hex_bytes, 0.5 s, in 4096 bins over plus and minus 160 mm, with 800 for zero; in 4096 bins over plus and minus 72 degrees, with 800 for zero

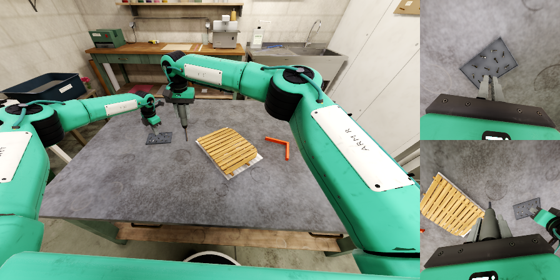R -118 351 522, 0 100 1, -100 0 5, 34. L -314 531 618, -1 100 1, 75 1 -66, 8. Base. Camera 596, 0 69 72, 100 0 0

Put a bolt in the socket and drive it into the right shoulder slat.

800800800800800800C6F83B75187A81F7ECE18EAC800800800
